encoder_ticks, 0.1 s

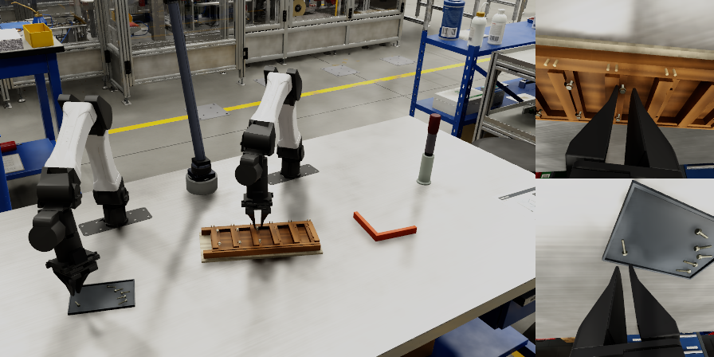R joints -33 15 103 49 77 -46, 365 -489 47, 30 7 -95, -25 97 -1, 11. L joints 48 24 92 51 97 18, 328 15 44, 24 -9 -97, 48 88 4, 15. Camera 1417 -640 873, -75 47 -48, 52 85 2
1674,2222,3224,2601,2927,1524,11,2591,2325,3091,2624,3148,2252,15

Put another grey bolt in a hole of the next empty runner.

1674,2222,3224,2601,2927,1524,11,2591,2325,3088,2628,3148,2252,15
